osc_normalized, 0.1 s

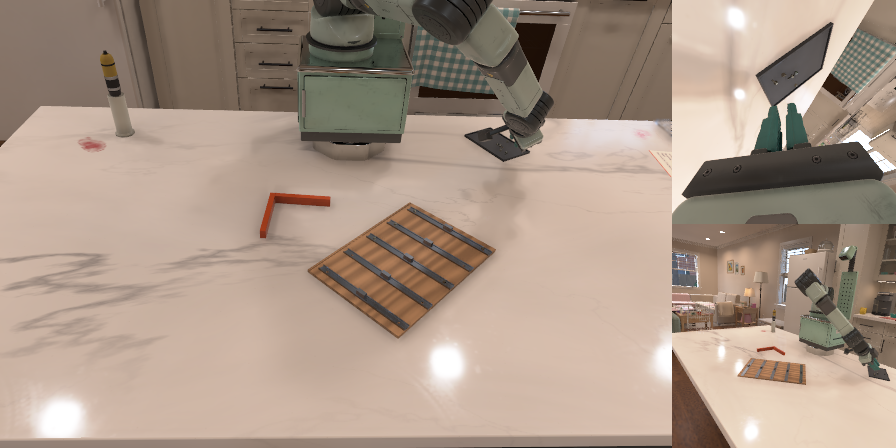R 82 413 67, -68 30 -66, -72 -42 55, 12. Camera 1155 -93 649, -78 5 -62, 3 100 4

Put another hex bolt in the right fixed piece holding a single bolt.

[-0.086, 0.019, -0.018, 0.157, -0.063, 0.147, 0.74]
